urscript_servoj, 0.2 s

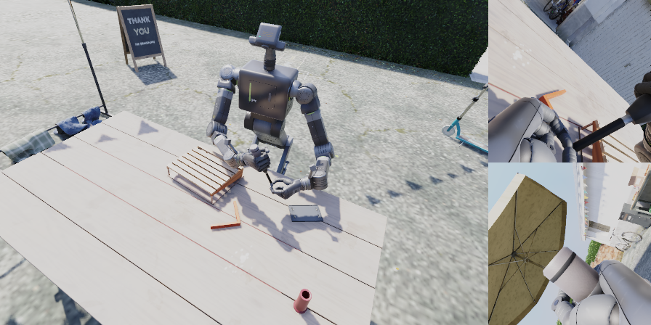R joints 47 -5 -48 67 153 -34 -12, 487 219 317, -43 76 49, 90 43 12, 0, tips 36 63 103, 20 35 72, 6 33 71, -9 29 68, -21 28 67. L joints 12 32 4 92 100 -65 27, 479 228 131, -7 -99 -13, -97 4 22, 0, tips 18 -41 106, 19 -53 107, 6 -45 63, -10 -43 56, -22 -42 51. Torso joints 269. Base. Camera 1292 431 948, -70 -29 -65, -42 90 5
servoj([0.8150, -0.0867, -0.8312, 1.1678, 2.6733, -0.5862, -0.2029]) # right
rq_move(255) # right
set_thumb([0.036, 0.063, 0.103]) # right
set_index([0.020, 0.035, 0.072]) # right
set_middle([0.006, 0.033, 0.071]) # right
set_ring([-0.009, 0.029, 0.068]) # right
set_little([-0.021, 0.028, 0.067]) # right
servoj([0.2149, 0.5637, 0.0767, 1.5993, 1.7436, -1.1352, 0.4711]) # left
rq_move(255) # left
set_thumb([0.018, -0.041, 0.106]) # left
set_index([0.019, -0.053, 0.107]) # left
set_middle([0.006, -0.045, 0.063]) # left
set_ring([-0.010, -0.043, 0.056]) # left
set_little([-0.022, -0.042, 0.051]) # left
set_torso([0.269])
set_base([0.000, 0.000, 0.0000])

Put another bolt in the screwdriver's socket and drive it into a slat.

servoj([0.8057, -0.0926, -0.8263, 1.1628, 2.6755, -0.5908, -0.2100]) # right
set_thumb([0.034, 0.065, 0.102]) # right
set_index([0.022, 0.046, 0.056]) # right
set_middle([0.006, 0.043, 0.057]) # right
set_ring([-0.011, 0.042, 0.051]) # right
set_little([-0.022, 0.039, 0.047]) # right
servoj([0.2135, 0.5647, 0.0779, 1.5988, 1.7455, -1.1343, 0.4670]) # left
set_thumb([0.021, -0.054, 0.097]) # left
set_index([0.022, -0.040, 0.098]) # left
set_middle([0.006, -0.045, 0.062]) # left
set_little([-0.021, -0.041, 0.051]) # left
set_base([0.000, 0.000, -0.0002])
